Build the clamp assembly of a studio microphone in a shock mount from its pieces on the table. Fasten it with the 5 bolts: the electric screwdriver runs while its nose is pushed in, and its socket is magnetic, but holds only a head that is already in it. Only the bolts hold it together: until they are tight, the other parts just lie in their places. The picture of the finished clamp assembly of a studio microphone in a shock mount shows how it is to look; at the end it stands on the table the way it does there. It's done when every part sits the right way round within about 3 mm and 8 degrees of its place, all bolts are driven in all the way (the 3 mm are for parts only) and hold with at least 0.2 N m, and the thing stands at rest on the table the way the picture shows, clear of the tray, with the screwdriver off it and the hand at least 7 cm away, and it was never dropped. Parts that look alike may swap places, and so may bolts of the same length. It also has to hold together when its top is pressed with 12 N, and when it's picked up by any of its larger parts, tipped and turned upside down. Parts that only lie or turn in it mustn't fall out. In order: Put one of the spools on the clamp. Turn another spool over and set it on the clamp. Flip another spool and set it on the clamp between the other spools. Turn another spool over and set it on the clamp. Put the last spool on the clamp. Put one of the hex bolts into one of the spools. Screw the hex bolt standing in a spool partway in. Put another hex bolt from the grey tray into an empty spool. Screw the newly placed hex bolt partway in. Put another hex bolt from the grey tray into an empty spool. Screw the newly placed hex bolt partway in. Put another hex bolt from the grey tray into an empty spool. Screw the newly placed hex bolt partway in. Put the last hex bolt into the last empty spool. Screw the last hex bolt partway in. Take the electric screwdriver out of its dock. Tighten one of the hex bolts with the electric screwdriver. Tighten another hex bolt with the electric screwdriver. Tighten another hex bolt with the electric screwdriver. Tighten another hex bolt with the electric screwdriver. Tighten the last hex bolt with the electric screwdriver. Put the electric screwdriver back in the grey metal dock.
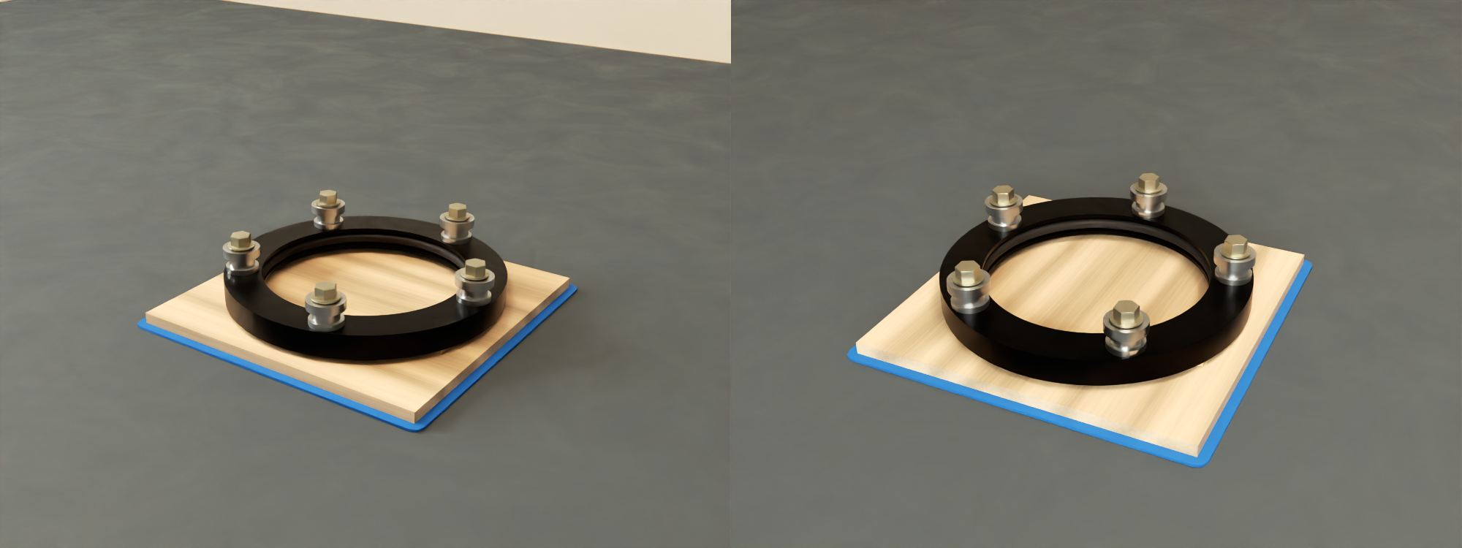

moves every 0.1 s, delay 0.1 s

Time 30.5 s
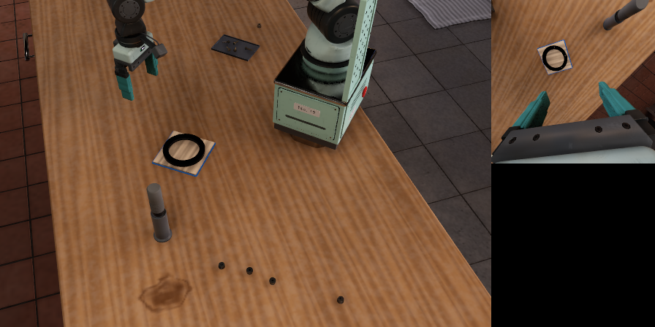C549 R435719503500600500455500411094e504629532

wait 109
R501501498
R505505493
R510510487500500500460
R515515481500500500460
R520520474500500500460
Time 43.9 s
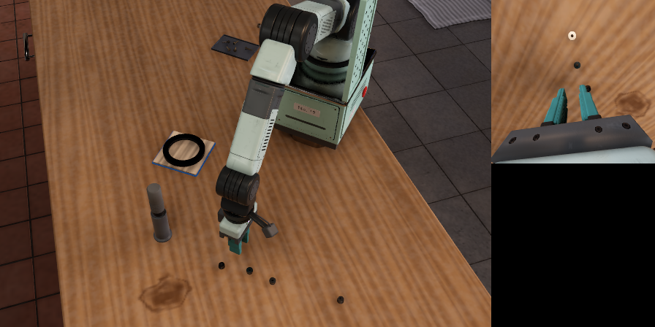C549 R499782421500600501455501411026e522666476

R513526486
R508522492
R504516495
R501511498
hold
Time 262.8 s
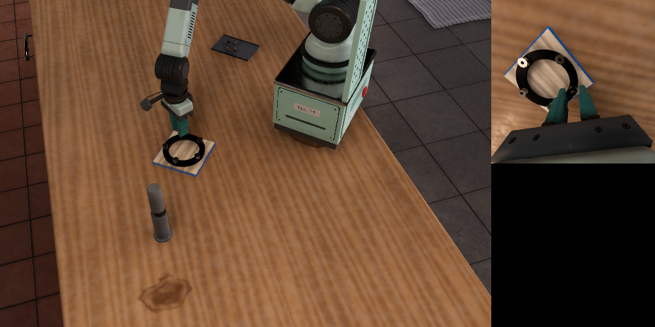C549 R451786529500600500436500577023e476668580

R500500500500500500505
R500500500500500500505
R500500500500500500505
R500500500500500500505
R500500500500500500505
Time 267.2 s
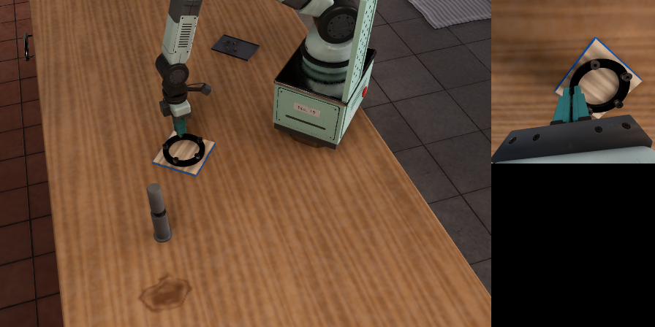C549 R451786530501600500521500402008e481652540

R499501500500550501500
R499501500500550501500
R499501500500550500500
R499501500500549500500
R499501500500549500500
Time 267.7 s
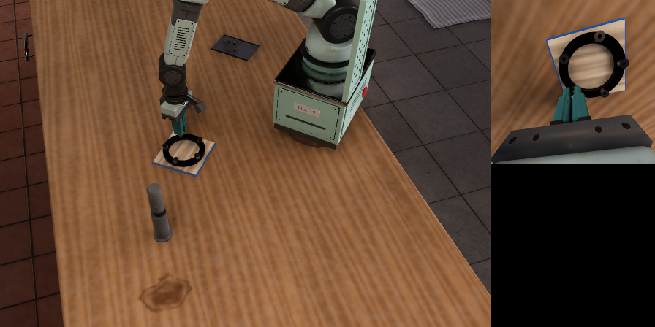C549 R451786529501600500443500418008e482652533

R499501501500548501500
R499501501500549501500
R499501501500550500500
R500501501501549500500
R500501501501549500500
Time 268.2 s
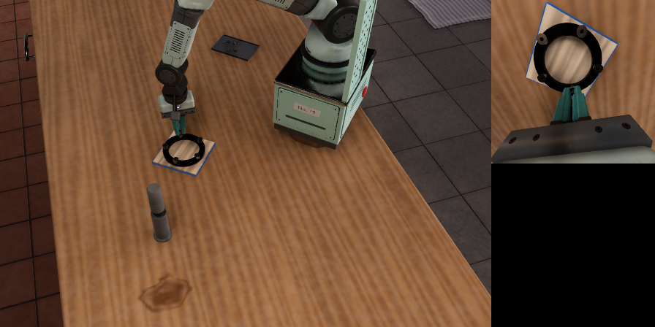C549 R451786529500600499400500491008e484653525

R500501501501549500500
R500501501500550500500
R500501501500549500500
R500501501500549500500
R501500500501549500500
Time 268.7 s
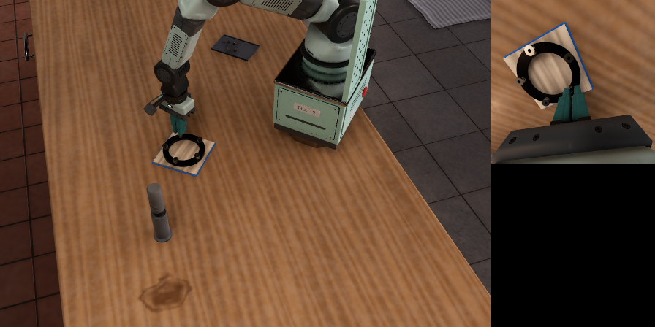C549 R451786529500600499436501577008e487655517

R501500500501548500500
R501501500500547499500
R500501500499546499500
R500500500500539499500
R500500500500531500500
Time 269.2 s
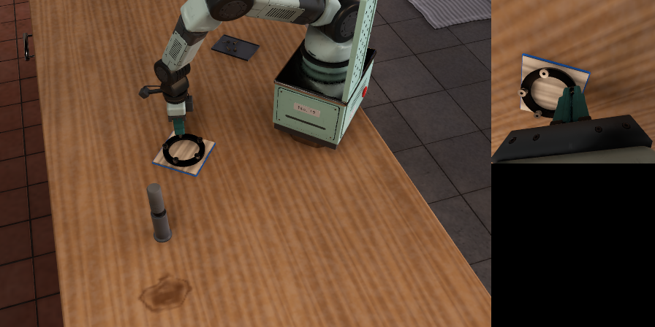C549 R451786529500600499504501600008e489659508

R500500500500519500500
R500500500500509500500
hold
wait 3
R500500500500500500490
hold
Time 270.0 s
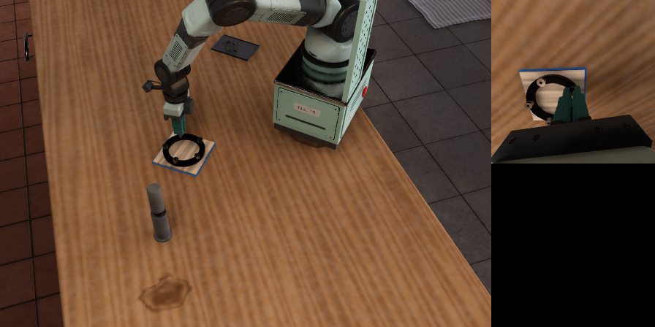C549 R451786529500600499522501598008e490660506

R500499500
hold
R500498500
hold
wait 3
Re499497504
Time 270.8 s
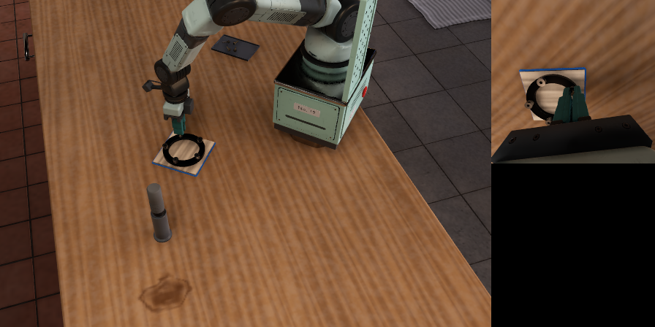C549 R451786529500600499522501598007e490660506

hold
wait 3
R500500500
hold
R500501500
hold
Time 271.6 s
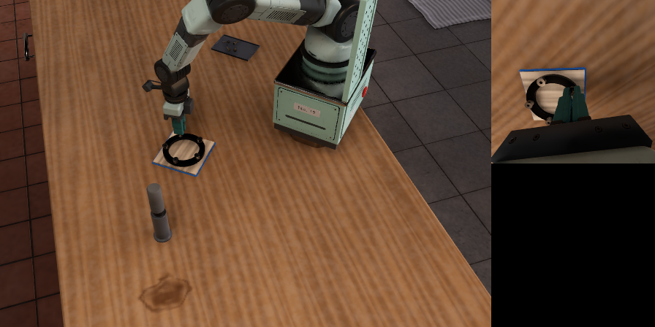C549 R451786529500600499522501598007e490659507

hold
R500500500
hold
hold
Re498497505
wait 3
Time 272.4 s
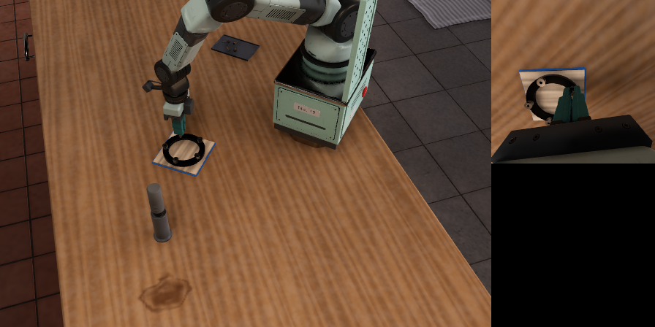C549 R451786529500600499522501598007e489659508

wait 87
R500500500500500500514
R500500500500500500510
hold
hold
R500497500
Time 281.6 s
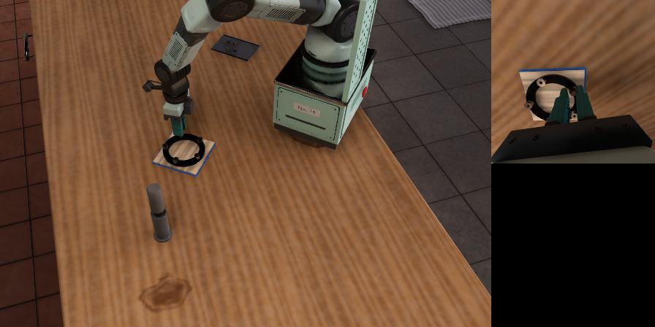C549 R451786529500600499522501598017e489659508

R500492500
R500487503500498499511
R500486508500493498500
R501490516500487497500
R501495527500481496500
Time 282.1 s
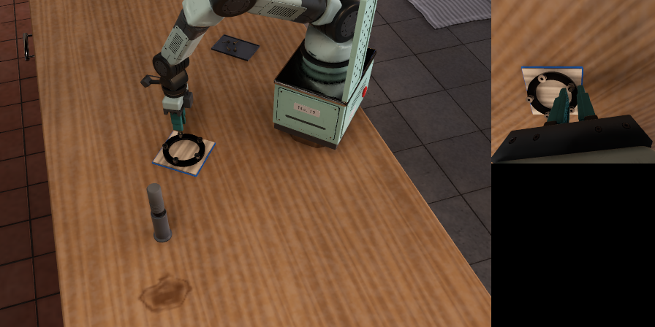C549 R451781533502600499512501599028e490655510

R501499536500476495500
R502500544500471494500
R504500546501468494500
R504500549502467493500
R504499550503466493500
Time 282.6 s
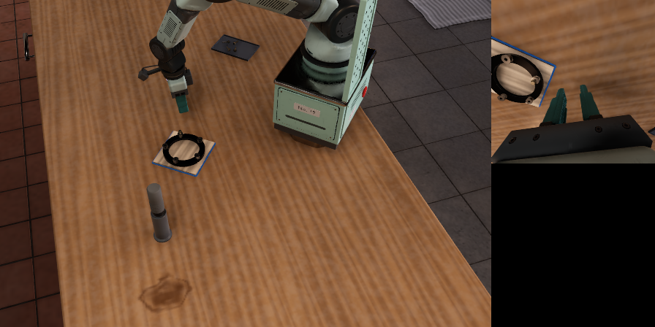C549 R452781555512599504461501592028e483655524

R504499550504467494500
R505499550505467495500
R506499549505466495500
R507499549506466496500
R507499547506467497500
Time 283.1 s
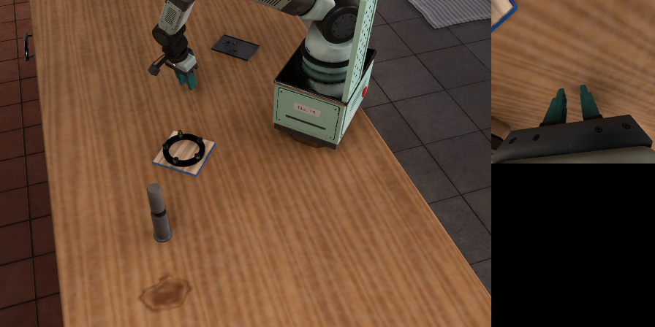C549 R456780583513597522412500548028e479656536

R509499547507467498500
R509499547507467498500
R511499548507466499500
R512499545507467500500
R513499544507467501500
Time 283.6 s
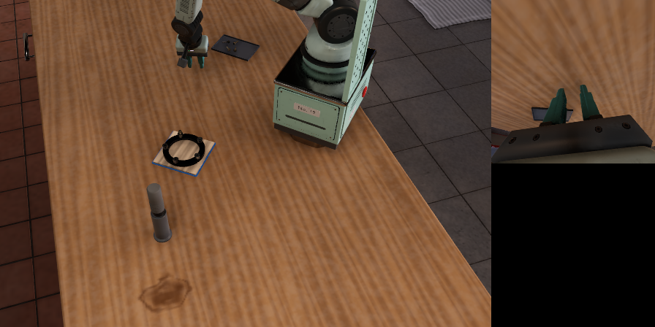C549 R460780605498593536400500496028e479653551

R514500544507466501500
R515500544507466502500
R515500543507467503500
R517499542506467504500e512503553
R519498541505467505500
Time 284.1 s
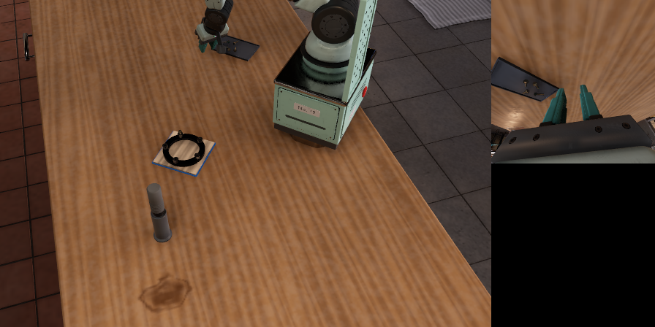C549 R468780628471588538421501439028e483652576

R520499539504467506500
R519501538504468506500
R520505536503469506500e523517555
R519509531503471505500
R517515523502475505500
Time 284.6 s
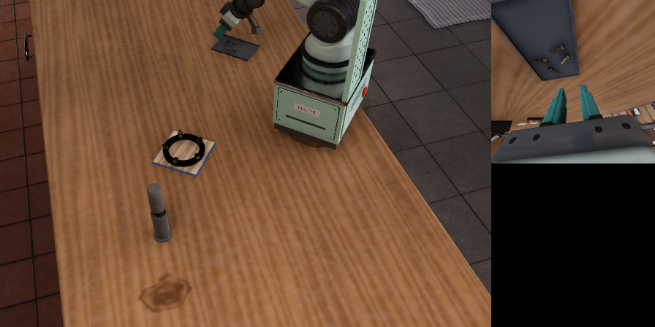C549 R478781647446582520466500406028e495659605

R512518515501480504500
R508517508500486503500
R504514503500491502500
R501509501500496501500
hold
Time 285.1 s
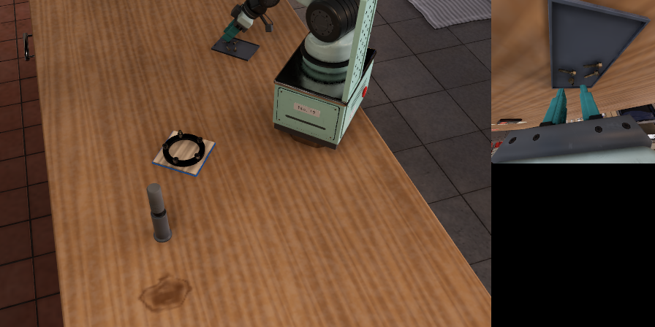C549 R482789651439579507489500401028e499669616

R500501500
hold
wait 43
R500500500500500500489
R499503500
R499507500500499500500
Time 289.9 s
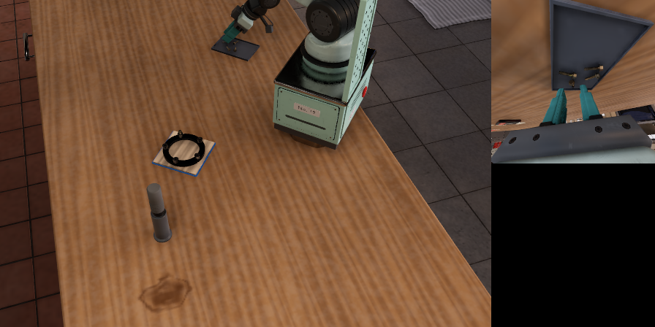C549 R482789651439579507489500401023e499670617

R499508499
R500506499
R500504500
R500502500501500500483
R500501500
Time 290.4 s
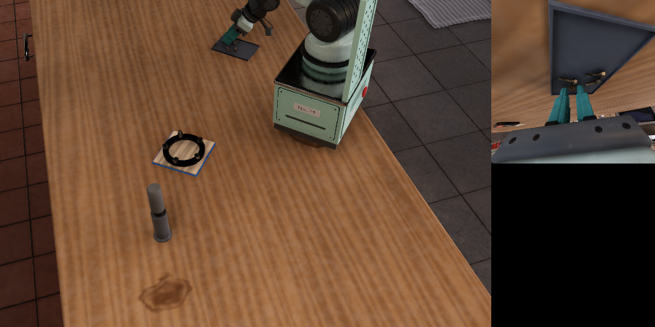C549 R481792651439579506489500401012e498673617

R500500500500500500500
hold
hold
hold
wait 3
Re522490514
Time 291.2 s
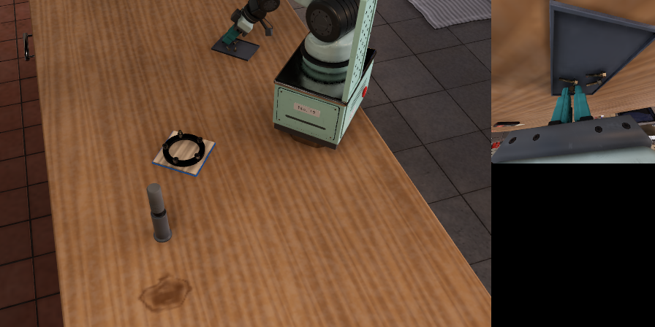C549 R481792651439579507489500401011e498673617

hold
hold
hold
hold
hold
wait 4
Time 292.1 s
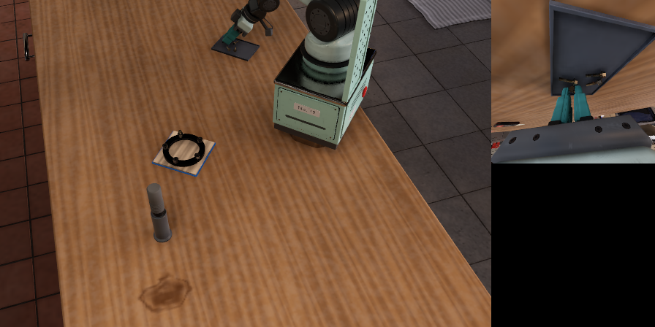C549 R481792651439579507489500401011e504670621

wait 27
R500498500
R500492500
R500485498500497498500
R499477493500490494500
R498472484500482490500
R496471472501477487500
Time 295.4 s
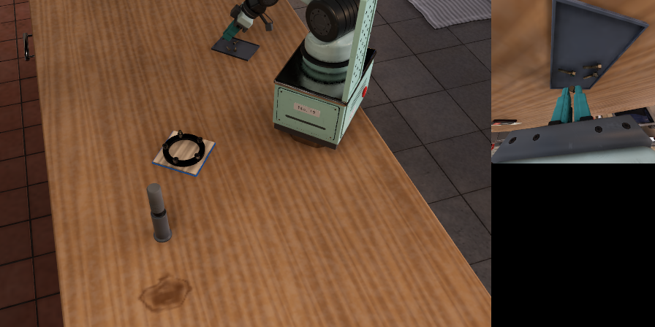C549 R481785649443582501499501400011e504661616

R495475461502474486500
R494482453503472485500
R493489449504472485500
R493495446506471485500
R494499446508472486500
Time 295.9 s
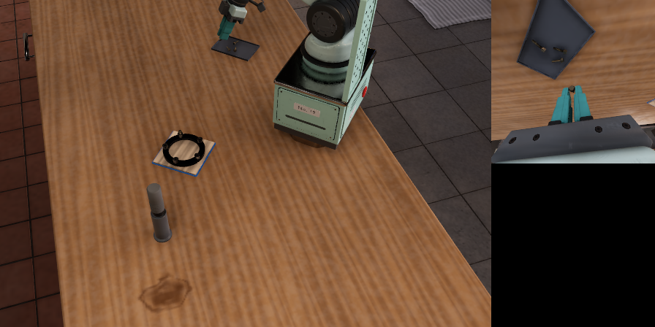C549 R478775627468594485544501410011e495648594

R493500446509472488500
R493500447510472489500
R494501448511472490500
R495501449512472491500
R495502451513473492500
